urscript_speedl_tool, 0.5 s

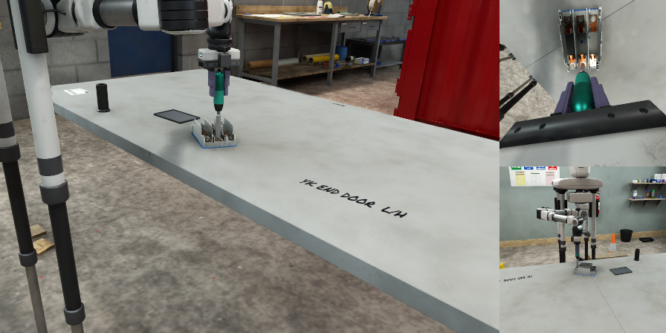R -79 285 1259, 0 100 0, 87 0 49, 30. Base. Camera 1210, 2 38 92, 100 -4 0

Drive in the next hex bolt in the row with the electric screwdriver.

speedl(in_tool([-0.001, 0.001, 0.010, 0.00, 0.00, 0.00]), a=5)
rq_move(254)
set_base([0.000, 0.000, 0.000])
